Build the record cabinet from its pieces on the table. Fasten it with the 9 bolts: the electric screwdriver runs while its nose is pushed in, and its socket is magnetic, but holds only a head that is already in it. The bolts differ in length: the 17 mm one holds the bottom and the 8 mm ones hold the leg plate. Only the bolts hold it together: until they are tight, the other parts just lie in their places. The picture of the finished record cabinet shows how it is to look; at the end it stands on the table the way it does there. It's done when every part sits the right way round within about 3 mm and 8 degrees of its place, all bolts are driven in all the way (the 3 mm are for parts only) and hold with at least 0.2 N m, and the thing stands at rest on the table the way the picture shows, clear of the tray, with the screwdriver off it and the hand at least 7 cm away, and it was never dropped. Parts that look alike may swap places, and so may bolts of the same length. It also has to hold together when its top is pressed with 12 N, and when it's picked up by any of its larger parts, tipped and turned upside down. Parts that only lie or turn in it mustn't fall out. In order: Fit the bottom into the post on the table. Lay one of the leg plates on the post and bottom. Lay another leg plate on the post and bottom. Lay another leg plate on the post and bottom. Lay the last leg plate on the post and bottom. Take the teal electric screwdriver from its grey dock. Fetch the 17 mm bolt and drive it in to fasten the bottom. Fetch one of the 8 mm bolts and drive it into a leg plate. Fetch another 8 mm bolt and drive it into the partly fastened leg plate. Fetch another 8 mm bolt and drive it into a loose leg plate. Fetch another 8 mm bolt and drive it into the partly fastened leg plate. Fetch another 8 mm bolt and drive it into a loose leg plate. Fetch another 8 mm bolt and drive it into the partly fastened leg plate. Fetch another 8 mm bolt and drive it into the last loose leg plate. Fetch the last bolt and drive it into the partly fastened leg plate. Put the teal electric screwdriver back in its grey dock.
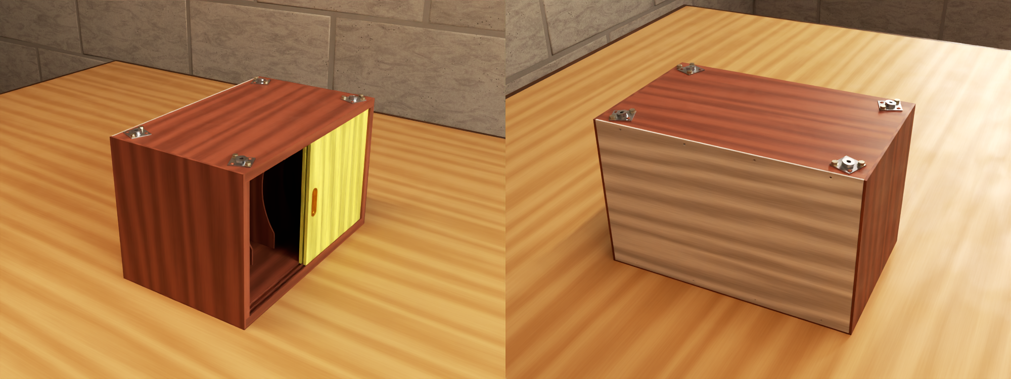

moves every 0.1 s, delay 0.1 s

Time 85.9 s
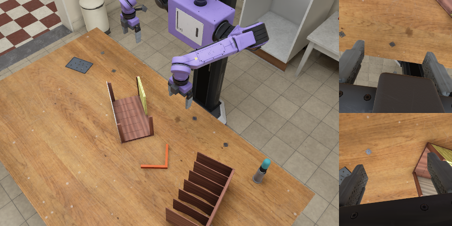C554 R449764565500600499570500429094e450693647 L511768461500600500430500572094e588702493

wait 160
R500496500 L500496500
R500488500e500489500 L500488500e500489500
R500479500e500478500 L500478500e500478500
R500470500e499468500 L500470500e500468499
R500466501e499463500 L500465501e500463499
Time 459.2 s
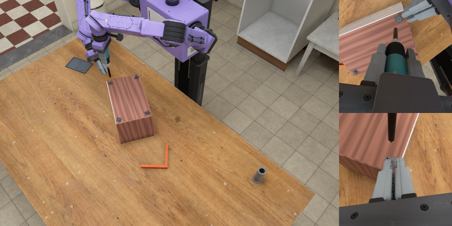C554 R414783520537570438436471429008e389722634 L424754510500600500523500597031e502689482

R453529549500474541500 L501527506500495500500
R453532550502474538500 L501517503
R453534550503475535500e512519534 L501508501500498500500
R454535550505476532500 Le500502497
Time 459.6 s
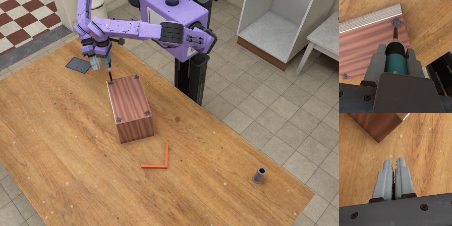C554 R398793535519582446476451416008e393725645 L424761511500600500519500598031e501690482

R454536550506476531500
R454538549508475530500
R455538548509474529500
R456539547511474528500
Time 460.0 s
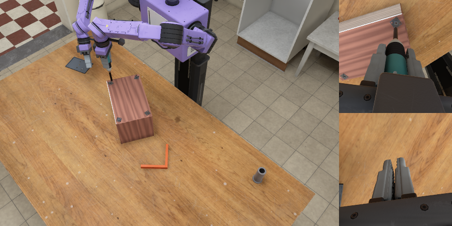C554 R383805551504589455516455412008e397732654 L424762511500600500518500598031e501691482

R457540547513473528500
R457541547514472528500
R459542546516471527500
R462543542515473524500
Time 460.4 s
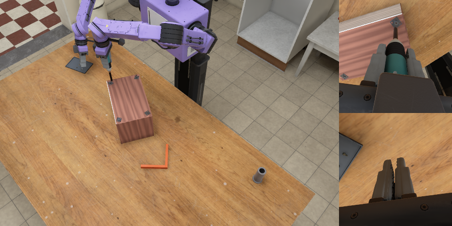C554 R369818566487593466554478419008e399735658 L424762511500600500518500598031e501691482

R468541536513478519500
R475536528510484513500
R483528519
R490518511503496504500
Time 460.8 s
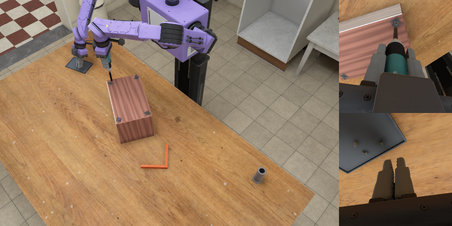C554 R360829575478594474571497430008e399736658 L424762511500600500518500598031e501691482

R496510506
hold
hold
hold
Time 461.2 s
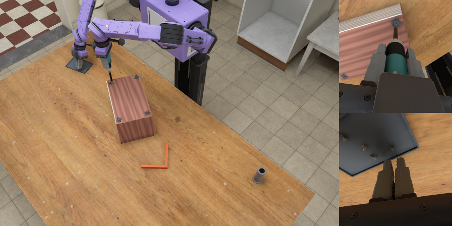C554 R359833577476594475573500431008e398736656 L424762511500600500518500598031e501691482

hold
hold
hold
hold
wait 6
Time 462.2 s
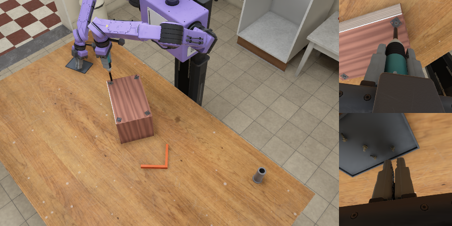C554 R359833577476594475573500431008e398736656 L424762511500600500518500598031e501691482

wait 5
R500502500500501500500 L501501500
R499506499 L502504500
R499510499500503500500 L502506500
R499513499500503500500 L502508499
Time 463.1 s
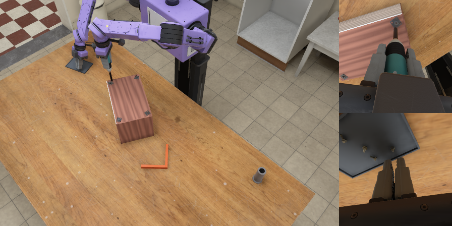C554 R358834577476594475572500430008e397736655 L424763511500600500518500598031e501691481

R499513500 L501507499
R500511500 L501505500
R500508500 L501503500
R500505500 L501502500
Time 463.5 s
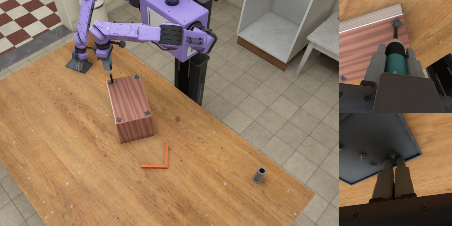C554 R358838577476594476570500429008e395736652 L424765511500600500518500598031e501692481

hold
hold
hold
hold
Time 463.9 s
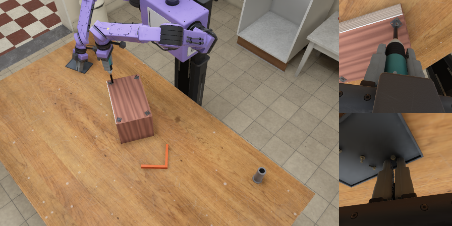C554 R358838577475594475570500429008e395736652 L424765511500600500518500598031e501692481

hold
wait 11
L500500500
L500502500
L501504500
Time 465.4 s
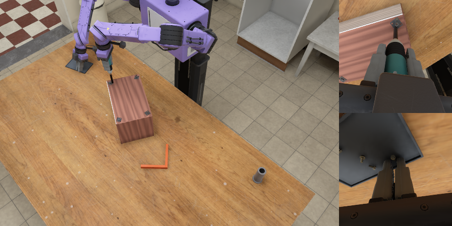C554 R358838577475594475570500429008e395736652 L424766511500600500518500598031e501692481

L501506500
L501507500
L500507500
R500501500 L500507500
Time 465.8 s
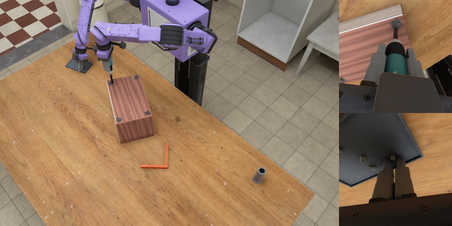C554 R358838577475594475570500429008e395736652 L424767511500600500518500598031e500692481

hold
hold
hold
hold
